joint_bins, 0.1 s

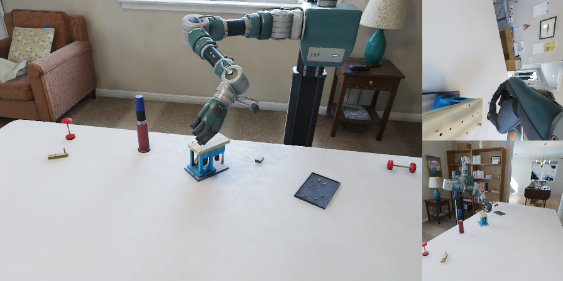R joints 89 68 -105 105 33 -68 40, 576 -400 132, 4 -60 -80, 100 6 0, 0, tips 17 41 106, 19 51 107, 6 44 71, -10 41 63, -21 40 57. Torso joints 649. Base. Camera 1442 -235 662, -85 -12 -51, -15 99 1

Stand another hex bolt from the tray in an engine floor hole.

127 127 129 130 128 127 131 0 128 128 128 128 128 128 128 128 128 128 128 128 128 128 128 128 128 128 128
